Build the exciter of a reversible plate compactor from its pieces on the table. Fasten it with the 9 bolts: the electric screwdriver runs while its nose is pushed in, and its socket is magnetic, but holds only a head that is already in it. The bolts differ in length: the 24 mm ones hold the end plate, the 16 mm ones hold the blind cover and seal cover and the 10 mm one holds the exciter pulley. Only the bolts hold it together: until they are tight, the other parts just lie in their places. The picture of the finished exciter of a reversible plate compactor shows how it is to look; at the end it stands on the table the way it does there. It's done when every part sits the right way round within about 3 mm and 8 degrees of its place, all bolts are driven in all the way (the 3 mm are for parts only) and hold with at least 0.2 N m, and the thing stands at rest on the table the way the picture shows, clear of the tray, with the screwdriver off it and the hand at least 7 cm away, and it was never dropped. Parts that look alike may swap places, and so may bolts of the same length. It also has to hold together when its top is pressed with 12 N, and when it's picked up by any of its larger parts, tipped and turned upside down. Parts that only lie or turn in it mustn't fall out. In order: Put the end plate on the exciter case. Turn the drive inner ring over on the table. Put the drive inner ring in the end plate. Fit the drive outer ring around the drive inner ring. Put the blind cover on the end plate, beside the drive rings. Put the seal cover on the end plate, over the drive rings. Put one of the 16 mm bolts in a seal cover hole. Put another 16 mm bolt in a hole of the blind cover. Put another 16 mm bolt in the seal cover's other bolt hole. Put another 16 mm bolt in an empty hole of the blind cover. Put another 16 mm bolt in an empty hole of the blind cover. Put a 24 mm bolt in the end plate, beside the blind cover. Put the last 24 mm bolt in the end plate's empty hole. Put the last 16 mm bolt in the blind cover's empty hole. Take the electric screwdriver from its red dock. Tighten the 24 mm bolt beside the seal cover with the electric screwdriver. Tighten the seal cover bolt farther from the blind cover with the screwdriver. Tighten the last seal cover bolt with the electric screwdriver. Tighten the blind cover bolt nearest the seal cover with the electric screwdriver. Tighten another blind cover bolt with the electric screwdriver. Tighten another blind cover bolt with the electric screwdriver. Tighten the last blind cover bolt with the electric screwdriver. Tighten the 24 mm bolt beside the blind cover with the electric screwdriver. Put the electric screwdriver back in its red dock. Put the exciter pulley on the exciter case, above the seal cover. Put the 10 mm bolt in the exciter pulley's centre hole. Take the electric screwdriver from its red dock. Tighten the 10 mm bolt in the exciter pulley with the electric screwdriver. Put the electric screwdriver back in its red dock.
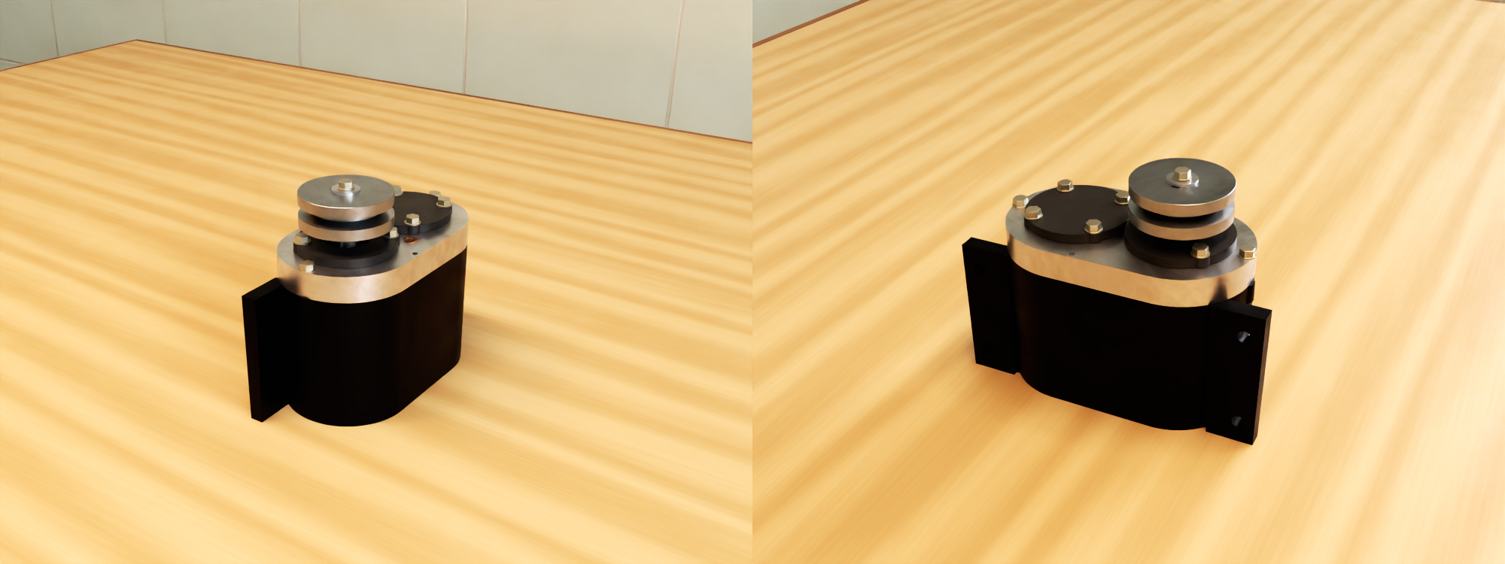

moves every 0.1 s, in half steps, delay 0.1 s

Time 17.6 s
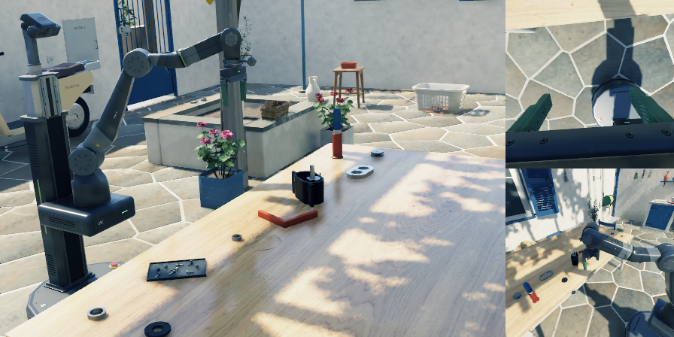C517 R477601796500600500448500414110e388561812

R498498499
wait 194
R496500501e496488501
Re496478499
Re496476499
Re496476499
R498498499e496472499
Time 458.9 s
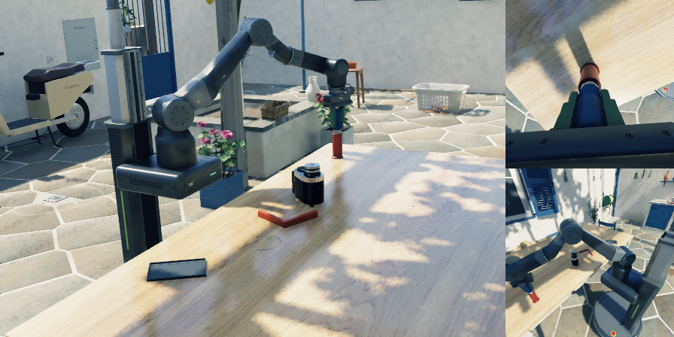C517 R577637837500600500418500442030e499538809

hold
hold
hold
hold
hold
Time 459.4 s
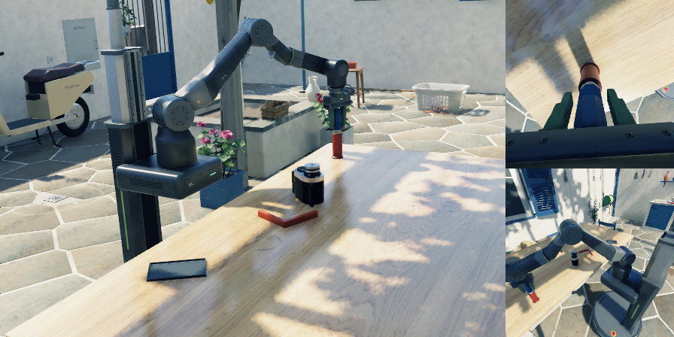C517 R577638837500600500418500442048e499538809

R498498499
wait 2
R498494499
R498482501
R498468501
R498450499
R499438496
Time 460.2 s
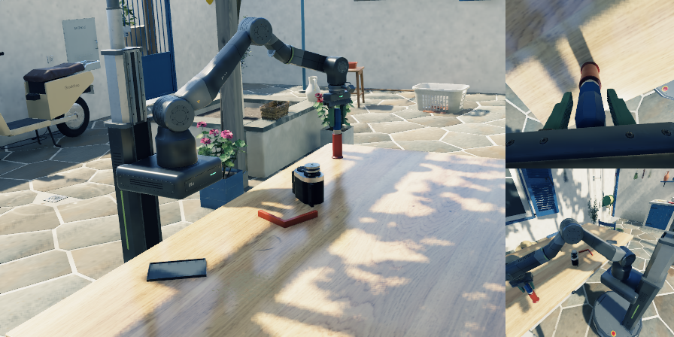C517 R577633837500600500418500442048e497536808

R498426499
R498422501
R496430499
R498444499
R499460498
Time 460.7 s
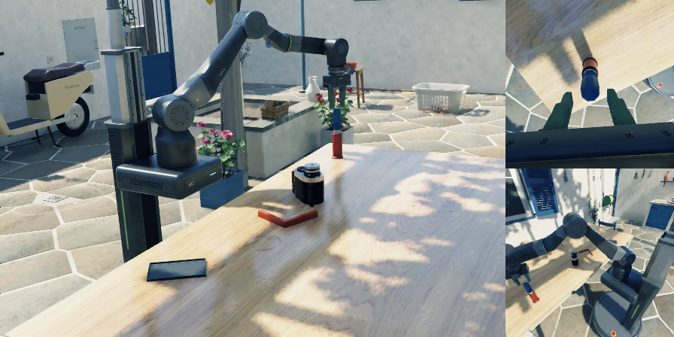C517 R577616837500600500418500442048e494531806

R499474498
hold
R498496499
hold
hold
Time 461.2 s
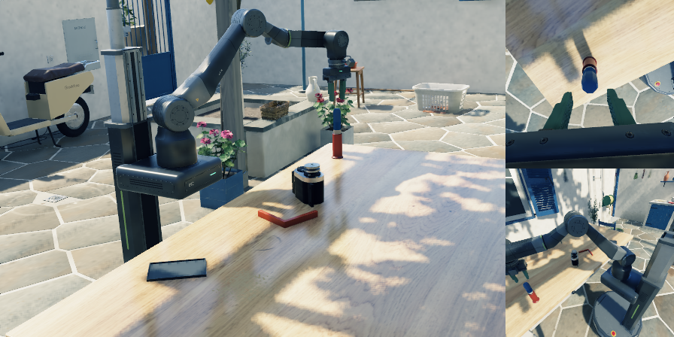C517 R577611837500600500418500442048e493529806

hold
hold
hold
hold
hold
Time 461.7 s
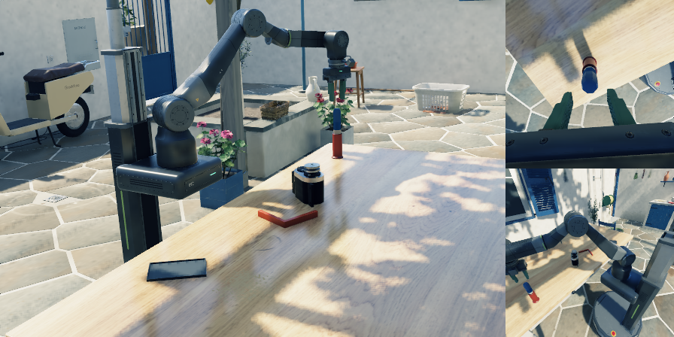C517 R577611837500600500418500442048e493529806

hold
hold
hold
hold
hold
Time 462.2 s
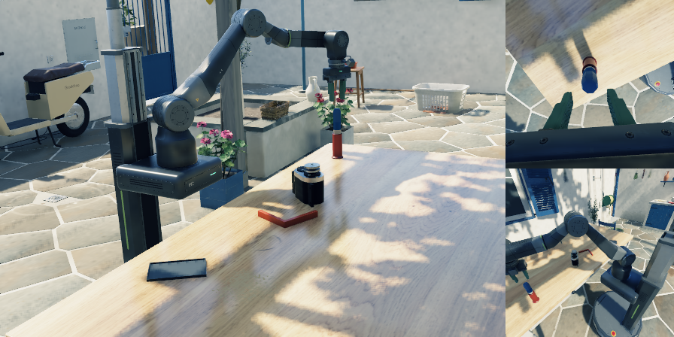C517 R577611837500600500418500442048e493529806

done
